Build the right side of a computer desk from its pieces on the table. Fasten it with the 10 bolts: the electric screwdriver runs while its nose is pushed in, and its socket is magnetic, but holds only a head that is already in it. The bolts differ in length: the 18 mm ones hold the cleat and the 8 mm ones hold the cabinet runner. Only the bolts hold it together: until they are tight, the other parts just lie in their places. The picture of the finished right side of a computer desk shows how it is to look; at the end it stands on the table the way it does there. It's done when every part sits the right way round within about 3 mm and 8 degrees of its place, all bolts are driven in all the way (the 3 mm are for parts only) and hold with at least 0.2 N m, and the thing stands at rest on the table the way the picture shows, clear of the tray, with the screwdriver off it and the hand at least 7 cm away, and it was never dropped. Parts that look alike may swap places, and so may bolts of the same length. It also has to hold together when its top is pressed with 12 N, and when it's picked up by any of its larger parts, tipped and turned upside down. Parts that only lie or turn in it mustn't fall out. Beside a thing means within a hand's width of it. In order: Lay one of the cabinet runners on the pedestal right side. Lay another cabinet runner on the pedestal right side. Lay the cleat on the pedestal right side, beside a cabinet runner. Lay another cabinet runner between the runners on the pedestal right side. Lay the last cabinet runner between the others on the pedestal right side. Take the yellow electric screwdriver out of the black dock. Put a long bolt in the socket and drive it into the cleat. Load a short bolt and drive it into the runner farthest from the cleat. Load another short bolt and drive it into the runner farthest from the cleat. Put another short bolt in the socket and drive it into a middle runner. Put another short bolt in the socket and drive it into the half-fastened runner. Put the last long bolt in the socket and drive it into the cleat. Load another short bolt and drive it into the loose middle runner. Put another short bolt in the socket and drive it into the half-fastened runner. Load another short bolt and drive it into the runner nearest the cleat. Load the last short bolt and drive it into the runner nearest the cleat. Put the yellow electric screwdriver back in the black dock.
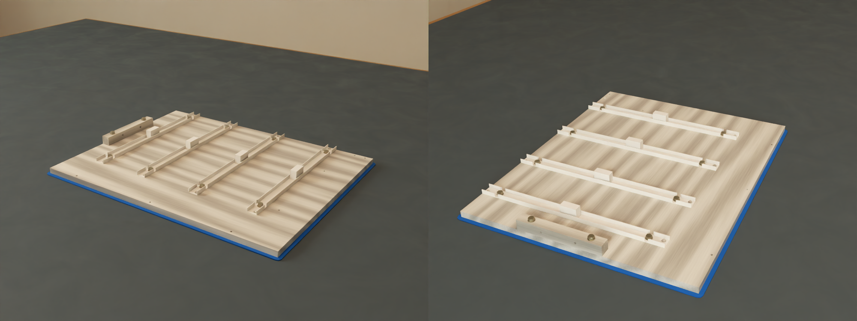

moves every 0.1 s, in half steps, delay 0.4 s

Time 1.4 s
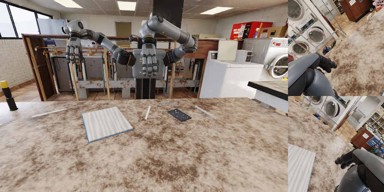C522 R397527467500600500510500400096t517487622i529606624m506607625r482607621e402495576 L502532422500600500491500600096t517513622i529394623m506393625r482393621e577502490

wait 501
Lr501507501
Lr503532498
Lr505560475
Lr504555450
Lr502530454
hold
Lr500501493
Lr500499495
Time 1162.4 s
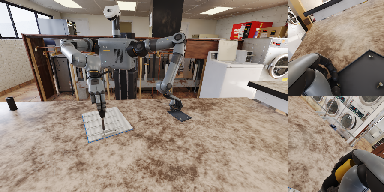C522 R449572399504600497533496406027t517527623i526570625m506570624r486542556e378509484 L563618474508597477406500467004t517468608i525440609m506456575r487460567e562496508

Ri500483495m499484494 L499498497
Ri500483495m499484493 L499498497i500499500
Ri500483495m499484493
Ri500483495m499484493 Li500500499
Rt505533487i500483495m499484494
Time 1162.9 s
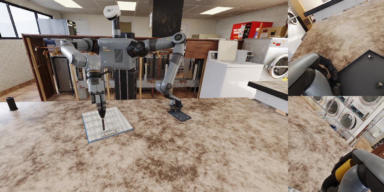C522 R449572398504600497533496406027t517527623i526570625m506570624r486542556e378509484 L563618474508597477406500467004t517468608i525439609m506456575r487460567e562496508

Ri500483495m499484494
Ri500483495m499484494
Ri500483495m499484494
Ri500483495m499484494
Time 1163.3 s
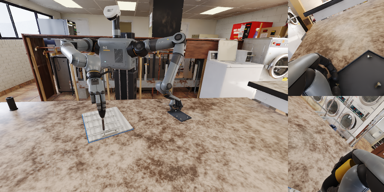C522 R449572398504600497533496406027t517527623i526570625m506570624r486542556e378509484 L563617473508597477406500467004t517468608i525439609m506456575r487460567e562496508

Rt504533487i500483495m499484494 Lt500496500i500504500
Ri500483495m499484494 L500502500t500495500
Ri500483495m499484494 Li500505500
Ri500483495m499484494 Lt500497500i500505500
Ri500483495m499484494 L502502501t500497500i500505500
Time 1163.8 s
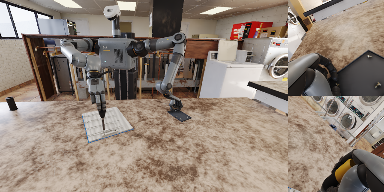C522 R449572398504600497533496406027t518527623i526570625m506569624r486542556e378509484 L563617473508597477406500467003t517467608i525440609m506456575r487460567e562496508

Ri500483495m499484494 Lt500497500i500505500
Ri500483495m499484494 Lt500501500i500501500
Ri500483495m499484494 Lt500499499i500502499m500500499r500500499
Ri500483495m499484494 Lm500500497r500500497
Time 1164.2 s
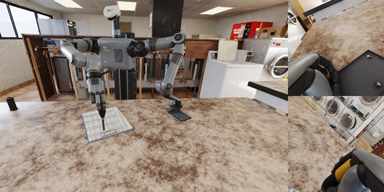C522 R449572398504600497533496406027t518527623i526570625m506569624r486542556e378509484 L563618473508597477406500467000t517463607i525446609m506456575r487460567e562496508

Ri500483495m499484494 L499500502
Ri500483495m499484494 Lt500499500m500500497r500500497
Rt503533487i500483495m499484494
Ri500483495m499484494
